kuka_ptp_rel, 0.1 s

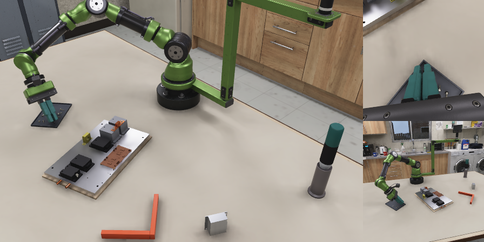R joints 54 60 34 73 -23 84 36, 441 -174 25, 1 57 -82, 100 -1 0, 6. Camera 781 890 757, -54 -60 -59, -74 67 0

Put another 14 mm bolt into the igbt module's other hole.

PTP_REL {A1 -0.04, A2 0.21, A3 -0.07, A4 -0.01, A5 0.04, A6 -0.23, A7 0.00}
GRIP(0.1)
